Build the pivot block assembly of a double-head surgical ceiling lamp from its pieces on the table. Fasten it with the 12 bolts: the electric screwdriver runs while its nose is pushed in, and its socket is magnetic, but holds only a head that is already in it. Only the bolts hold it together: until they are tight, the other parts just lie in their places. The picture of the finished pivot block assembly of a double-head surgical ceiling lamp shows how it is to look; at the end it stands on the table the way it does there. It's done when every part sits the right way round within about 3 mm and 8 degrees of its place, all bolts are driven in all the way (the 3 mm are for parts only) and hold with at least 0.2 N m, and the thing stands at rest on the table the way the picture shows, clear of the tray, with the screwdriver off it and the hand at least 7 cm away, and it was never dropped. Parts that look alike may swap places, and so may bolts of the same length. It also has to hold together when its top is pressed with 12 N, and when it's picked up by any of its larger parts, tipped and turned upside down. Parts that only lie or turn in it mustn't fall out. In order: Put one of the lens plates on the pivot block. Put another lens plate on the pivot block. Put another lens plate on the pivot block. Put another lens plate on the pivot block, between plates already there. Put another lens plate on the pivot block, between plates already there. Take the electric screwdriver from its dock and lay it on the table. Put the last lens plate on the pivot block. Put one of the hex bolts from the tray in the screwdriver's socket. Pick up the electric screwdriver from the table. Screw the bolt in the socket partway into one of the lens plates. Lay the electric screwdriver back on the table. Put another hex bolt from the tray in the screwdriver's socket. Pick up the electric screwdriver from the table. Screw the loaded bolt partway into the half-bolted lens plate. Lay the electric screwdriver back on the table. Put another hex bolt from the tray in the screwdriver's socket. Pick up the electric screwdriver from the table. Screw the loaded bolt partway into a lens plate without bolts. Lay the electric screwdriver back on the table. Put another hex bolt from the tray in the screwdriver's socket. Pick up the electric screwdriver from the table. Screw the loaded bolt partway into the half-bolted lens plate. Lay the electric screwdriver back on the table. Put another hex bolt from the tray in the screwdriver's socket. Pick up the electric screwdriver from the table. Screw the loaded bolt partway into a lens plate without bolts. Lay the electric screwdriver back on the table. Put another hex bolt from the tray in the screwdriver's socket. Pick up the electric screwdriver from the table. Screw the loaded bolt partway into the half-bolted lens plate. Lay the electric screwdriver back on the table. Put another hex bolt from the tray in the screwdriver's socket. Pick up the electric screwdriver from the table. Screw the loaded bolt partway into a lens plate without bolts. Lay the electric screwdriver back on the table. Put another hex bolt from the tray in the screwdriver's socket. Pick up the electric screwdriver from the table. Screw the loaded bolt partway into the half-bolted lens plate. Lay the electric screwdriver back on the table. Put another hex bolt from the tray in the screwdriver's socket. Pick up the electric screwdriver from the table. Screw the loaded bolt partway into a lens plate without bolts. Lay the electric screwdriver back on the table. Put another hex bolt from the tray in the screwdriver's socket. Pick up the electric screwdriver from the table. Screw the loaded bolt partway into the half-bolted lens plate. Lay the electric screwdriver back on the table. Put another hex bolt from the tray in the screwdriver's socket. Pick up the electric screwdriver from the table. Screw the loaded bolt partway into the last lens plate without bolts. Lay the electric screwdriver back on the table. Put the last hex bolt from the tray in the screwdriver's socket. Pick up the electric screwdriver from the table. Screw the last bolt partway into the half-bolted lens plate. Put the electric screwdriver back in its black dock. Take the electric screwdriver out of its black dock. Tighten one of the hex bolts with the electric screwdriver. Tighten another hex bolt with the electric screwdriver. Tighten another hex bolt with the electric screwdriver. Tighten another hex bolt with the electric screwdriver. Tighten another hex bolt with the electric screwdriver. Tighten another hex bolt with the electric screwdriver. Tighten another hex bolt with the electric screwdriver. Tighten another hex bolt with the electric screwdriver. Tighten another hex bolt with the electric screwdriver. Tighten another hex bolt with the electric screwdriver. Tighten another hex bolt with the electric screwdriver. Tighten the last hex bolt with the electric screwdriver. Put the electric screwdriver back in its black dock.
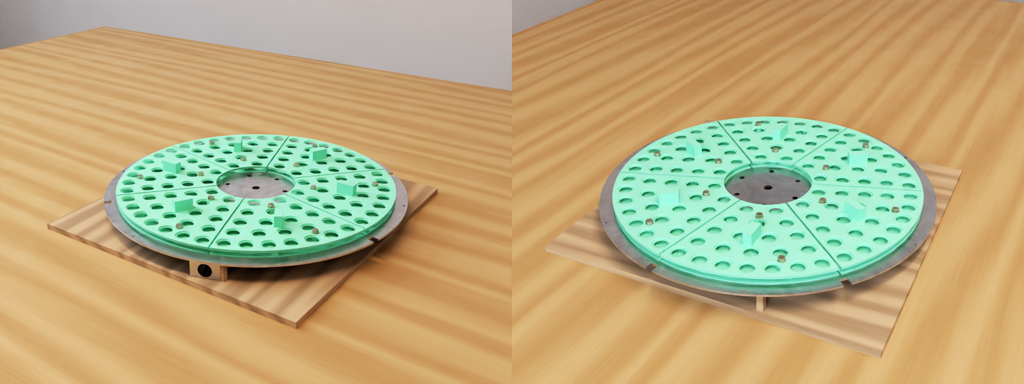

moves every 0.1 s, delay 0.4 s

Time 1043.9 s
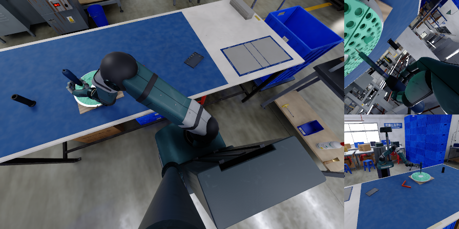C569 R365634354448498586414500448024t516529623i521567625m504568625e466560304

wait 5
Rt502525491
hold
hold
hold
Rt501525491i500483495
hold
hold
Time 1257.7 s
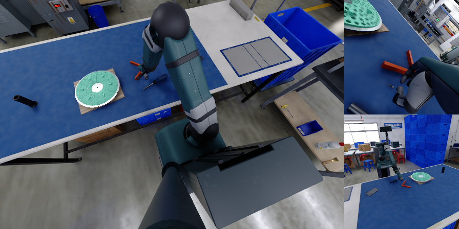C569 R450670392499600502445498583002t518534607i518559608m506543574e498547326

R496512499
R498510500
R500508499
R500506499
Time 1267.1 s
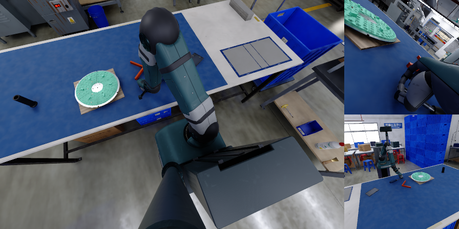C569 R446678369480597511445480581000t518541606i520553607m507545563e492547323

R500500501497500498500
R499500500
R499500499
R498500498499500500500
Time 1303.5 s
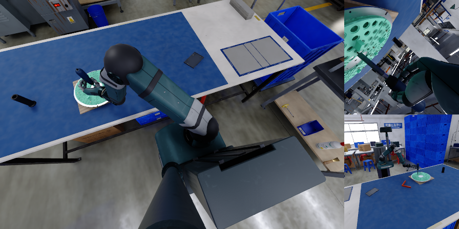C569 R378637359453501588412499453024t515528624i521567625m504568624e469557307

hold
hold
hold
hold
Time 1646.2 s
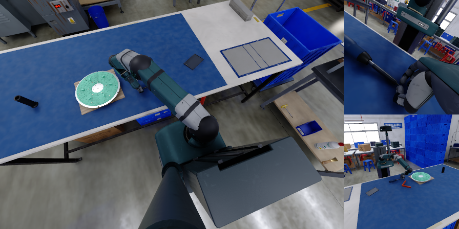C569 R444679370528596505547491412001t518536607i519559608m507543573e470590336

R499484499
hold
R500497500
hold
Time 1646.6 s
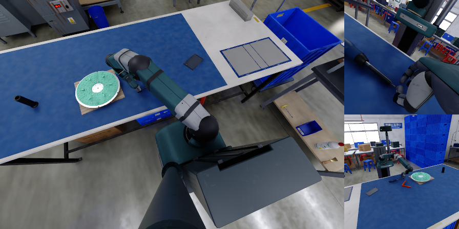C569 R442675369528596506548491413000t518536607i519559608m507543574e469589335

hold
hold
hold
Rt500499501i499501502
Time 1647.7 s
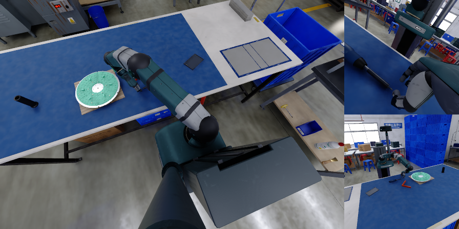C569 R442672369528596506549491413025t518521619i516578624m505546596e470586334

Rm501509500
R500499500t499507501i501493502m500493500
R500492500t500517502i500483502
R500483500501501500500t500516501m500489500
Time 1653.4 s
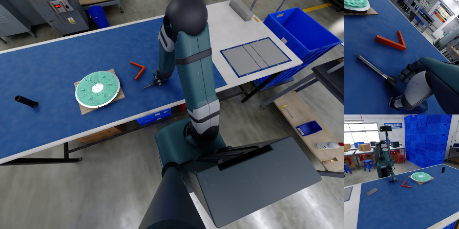C569 R474674383497600499460500592049t515515625i521579626m504578625e507542325

Rt500506500i500494500m500493500
Rt500508500m500490500
Rt499501501i500502501m500496501
Rt499500500i500503500m500501500
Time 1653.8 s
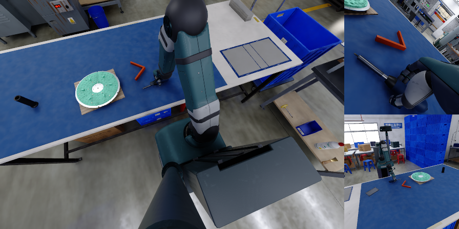C569 R474674383497600499460500592039t515520624i521573625m504574625e507542325

Rt501510498i500492498m500497499
Rt502521493i500483495m500493497
Rt503528490i499479494m500489496
hold
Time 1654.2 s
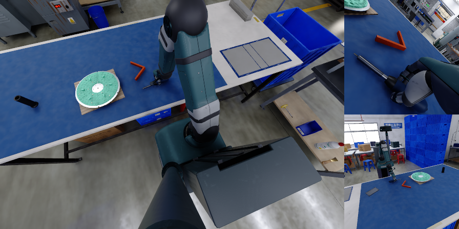C569 R474674383497600499460500592028t515526625i521570626m504568626e507542325

Ri499481494m501489496
hold
Rt503527490
Rm500490497
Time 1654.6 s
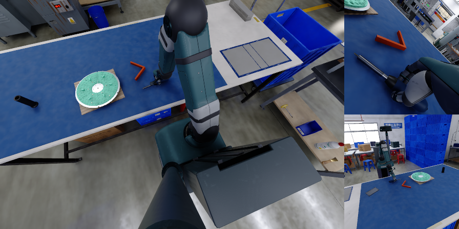C569 R474674383497600499460500592024t515528624i521567625m504567625e507542325

Rt502526491
Rt502525491i499483495m500491497
Rt502524492
Rt502522492i499485495m500492497
Rt502521493i499485496
R500498500i500486496
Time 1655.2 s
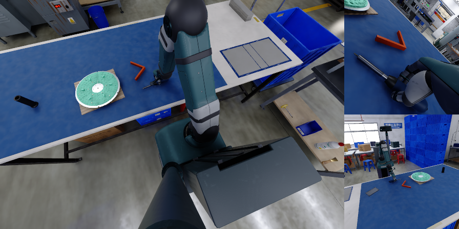C569 R474674383497600499460500592024t515528624i521567625m504567625e507542325

R500490500t502521493m500493497
R500480501
R498472501501498500500t501520494
R494468502503496499500
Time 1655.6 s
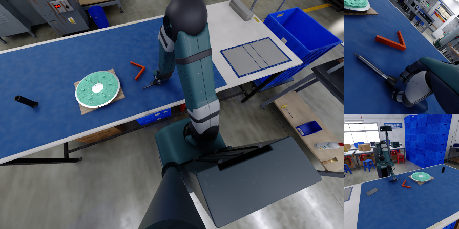C569 R474674383497600499460500592024t515528624i521567625m504567625e507542325

R487469503505491497500
R481472504508487496500t502521493
R474477503511483496500
R469482502513481495500
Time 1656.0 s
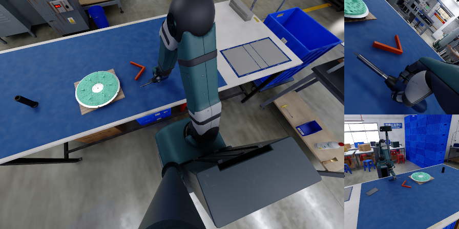C569 R474666383498600500459499591024t515528624i522567625m504567625e510538320

R466484503515480495500t502522493i499486496
R465485503516481495500t502523492i499485495m501492497
R466485502516481495500
R467485500516482495500
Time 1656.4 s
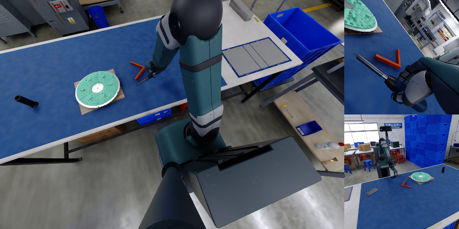C569 R465655386502599513441491580024t515527624i522566625m504567625e511534313

R468486498517482495500
R469487498518482495500t503524492
R469488497519483494500
R469488497520484494500
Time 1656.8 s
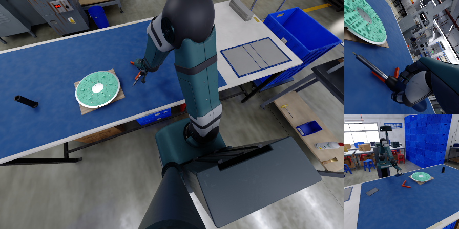C569 R450648388504592538418481554024t515527624i522566625m505567625e506535311

R470487496520485495500
R471486495520486495500
R471487495520487495500
R470487494520487495500
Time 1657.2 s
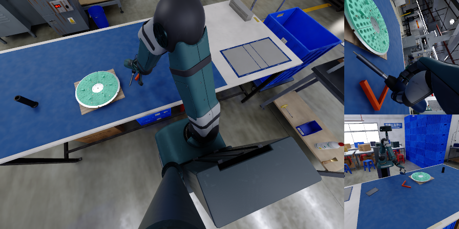C569 R438643389499580559407478529024t515527624i522566625m505567625e503536311

R469488494519488496500
R467489493519489496500
R466489493519489497500
R466488492519490497500
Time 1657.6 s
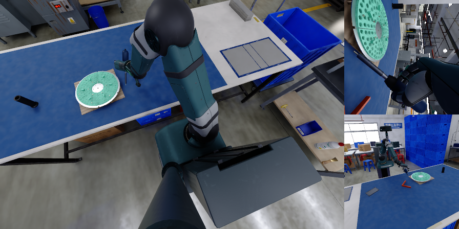C569 R426637388491561579402480504024t516527624i522566625m505567625e498537310

R466487491518491497500
R467488491517492498500
R471494493515494498500
R476500494513495498500
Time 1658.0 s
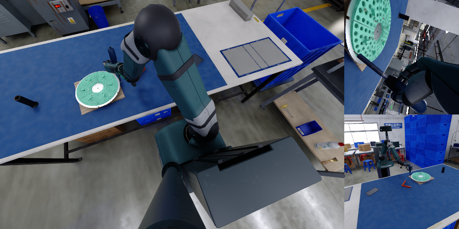C569 R411632386480537591402488483024t516527624i522566625m505567625e492541311

R484510495508497499500m500493498
R491516496505498500500
R497518498
R499514500
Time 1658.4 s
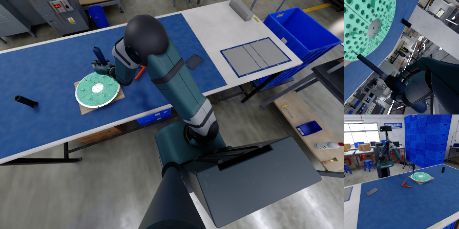C569 R398627384472517594404498472024t516527624i522566625m505567625e486545311

R500507500
hold
Rt501523492
hold
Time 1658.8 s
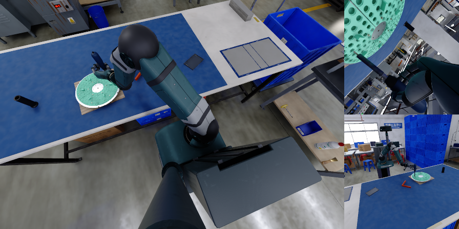C569 R395634383469511595405500469024t516528624i522566625m505567625e480551313

hold
hold
hold
hold
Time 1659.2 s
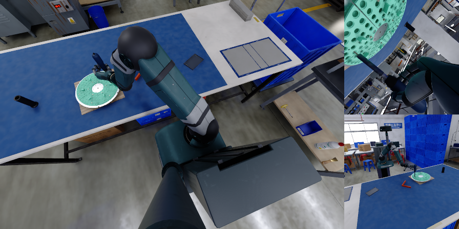C569 R395635383469511595405500469024t516528624i522566625m505567625e479552314

hold
hold
hold
hold
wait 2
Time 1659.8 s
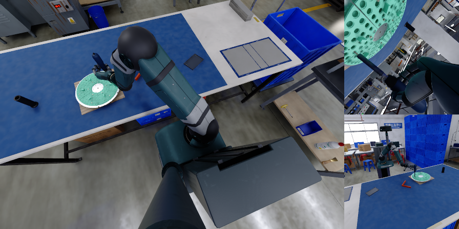C569 R395635383469511595405500469024t516528624i522566625m505567625e479552314

hold
hold
hold
hold
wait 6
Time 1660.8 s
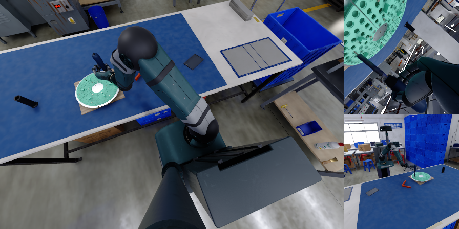C569 R395635383469511595405500469024t516528624i522566625m505567625e479552314

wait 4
R501500500501500500500
R501501500502500501500
R501503500503500501500
R500503500503500501500
R500504500
R500505500
R501503500i498485495
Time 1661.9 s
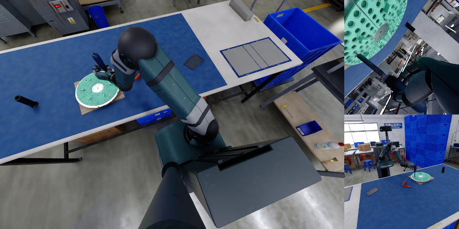C569 R395635383469509595405500469024t516528624i522566625m505567625e478552315

hold
hold
hold
Rt500523492i500484495
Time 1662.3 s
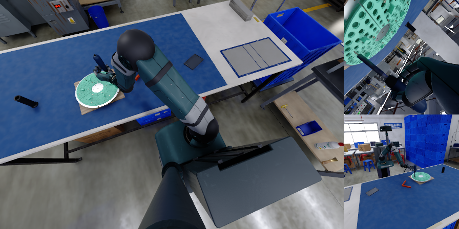C569 R395637383469507595405500469024t516528624i522566625m505567625e477554316

hold
hold
hold
hold
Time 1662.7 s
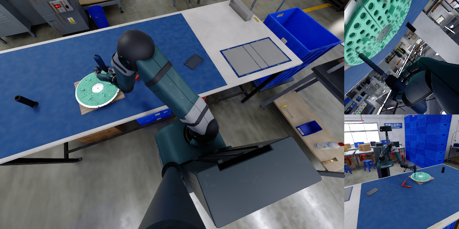C569 R395637383469507595405500469024t516528624i520567625m504567625e477555316

hold
hold
hold
hold
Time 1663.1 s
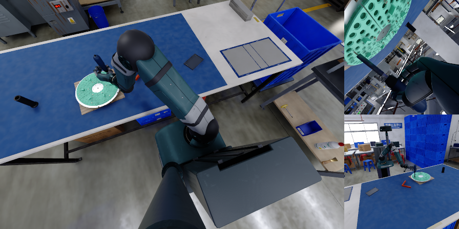C569 R395637383469507595405500469024t515528624i521567625m505567625e477555316

hold
hold
hold
hold
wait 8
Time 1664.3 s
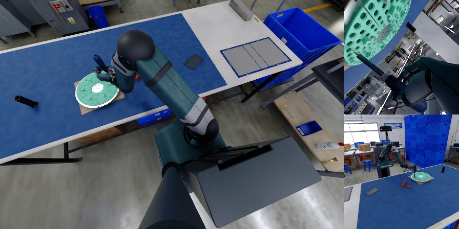C569 R395637383469507595405500469024t515528624i521567625m505567625e477555316

R500500499
hold
R499501499
hold
R500500500
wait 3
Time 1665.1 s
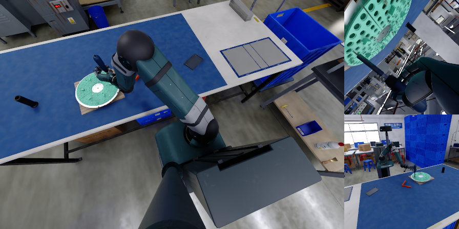C569 R395638383469507595405500469024t515528624i521566625m505567625e477555316

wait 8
R500501500
R500503500
hold
hold
hold
hold
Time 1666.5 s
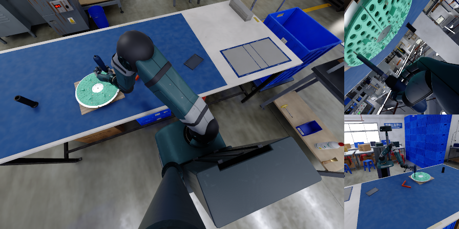C569 R395638383469507595405500469024t515528624i521567625m505567625e476555316

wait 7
Rt502522492
hold
hold
R501500500t501523492
R501503500t502524492i499483495m500492498e501506499
R500505500t502525491i499483494m500491497
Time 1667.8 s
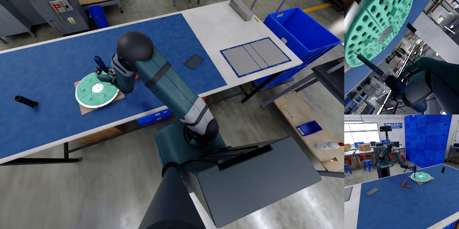C569 R395639383469507595405500469024t515528624i521566625m505567625e476556316

hold
Rt502524492
Rm500492497
Ri499484495
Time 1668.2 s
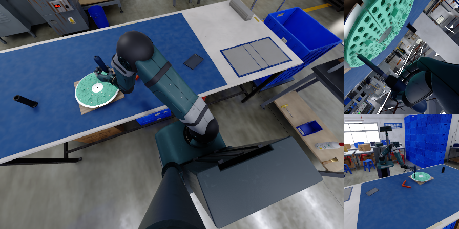C569 R395638383469507595405500469024t515528624i521567625m504567625e476555316

Rt502523492
hold
hold
Ri499485495
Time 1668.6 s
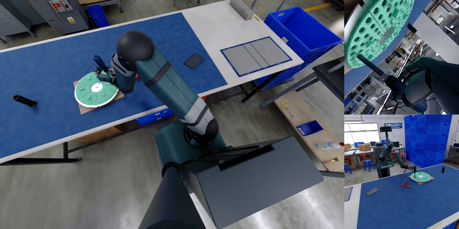C569 R395638383469507595405500469024t515528624i521566625m504567625e476555316

hold
Rt502523493
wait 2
R500501499
R501504499m500493498e501506500
R501507500t502523493
R500506500500500500500t502522493i500486496
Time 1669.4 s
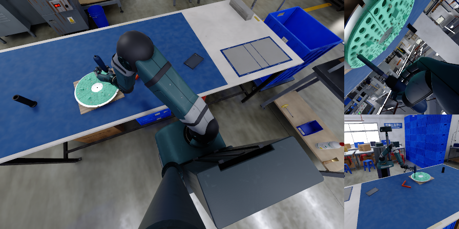C569 R395638383469507595405500469024t515527624i521566625m504567625e476555316

R500504500t503522493
hold
Rt504521493
hold
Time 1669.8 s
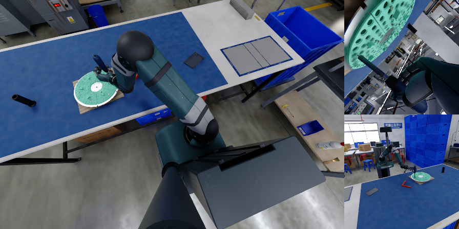C569 R394638383469506595405500469024t514527624i520566625m504567625e476555316

hold
Rt504522493
Ri500485495
hold
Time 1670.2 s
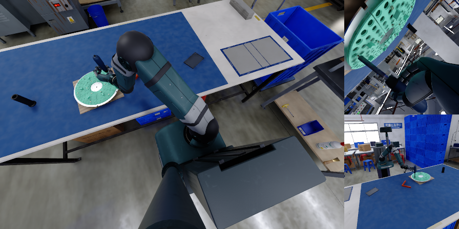C569 R394638383469506595405499469024t514528624i521566625m504567625e476556316

hold
hold
hold
hold
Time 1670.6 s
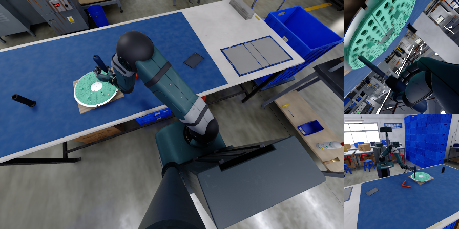C569 R394638383469506595405499469024t514528624i521566625m504567625e476556316

Rm501492497
hold
hold
Rt504523492
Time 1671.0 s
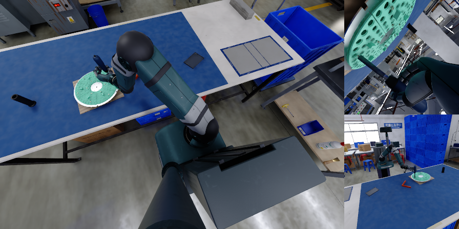C569 R394638383469506595405499469024t514528624i521566625m504567625e476556316

Ri499485495
hold
Rt504524492
Ri499484495
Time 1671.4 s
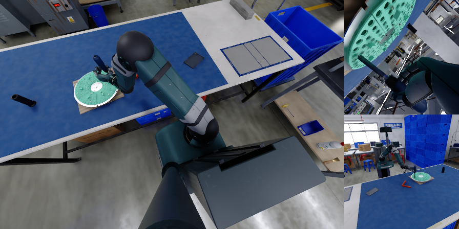C569 R394638383469506595405500469024t514528624i521566625m504567625e476556316

hold
hold
R500501500i500485495
R500497500t504523492
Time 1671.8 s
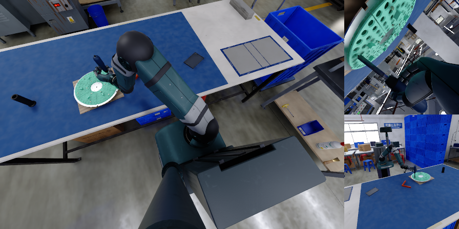C569 R394638383469506595405500469024t514528624i521566625m504567625e476556316

R501491500e501491500
R501488501
R500489501
Rt501524492i500484495
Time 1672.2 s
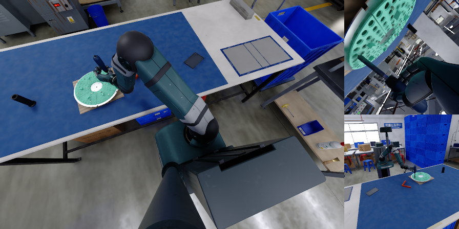C569 R394638383469506595405500469024t514528624i520566625m504567625e476555316

hold
hold
hold
Rt500523492
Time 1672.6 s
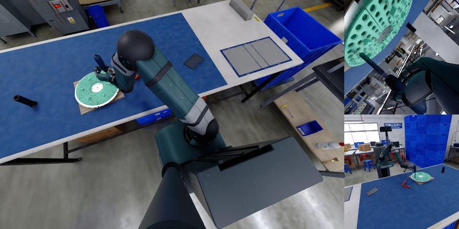C569 R395637383469506595405500469024t517528624i521567625m504566625e477554316

hold
hold
hold
hold
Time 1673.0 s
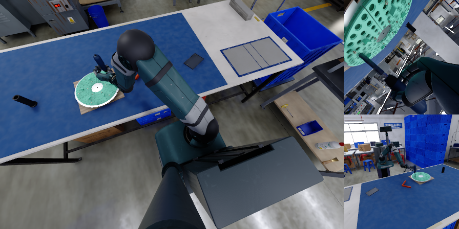C569 R395637383469506595405500469024t517528624i522566625m505566625e477554315

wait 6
Rt500523492
hold
hold
hold
R500498500
R500491500
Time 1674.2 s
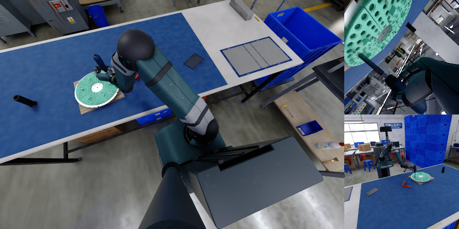C569 R395637383469506595405500469024t517528624i522566625m505566625e477554315

R501482500t500523492
R502475500
R504474501498501500500
R513483504492502501500
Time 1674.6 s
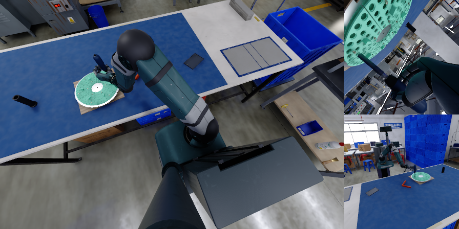C569 R395636383469506595405500469024t516528624i522566625m505566625e477554315

R523494507486505501500
R530502509481506501500
R532505509479508502500
R534506509479509503500
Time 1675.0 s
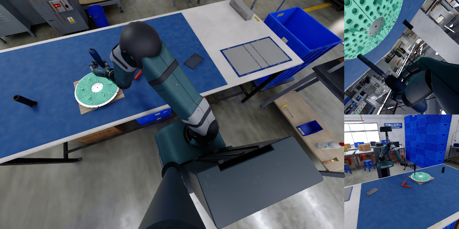C569 R396627383470508595405499470024t516528624i522566625m505567625e482549312

R534507509479510503500
R535507508479511503500
R534505509479512503500
R534506508479513503500
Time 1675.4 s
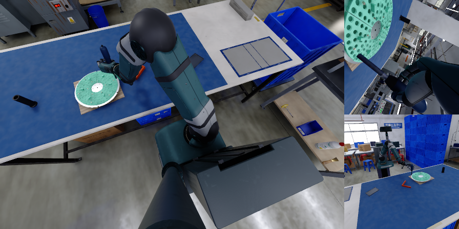C569 R408629386478533592402490481024t515528624i522566625m505567625e490542311

R534507507479514504500
R533507505479515504500
R532507504479515504500
R532507504479516504500
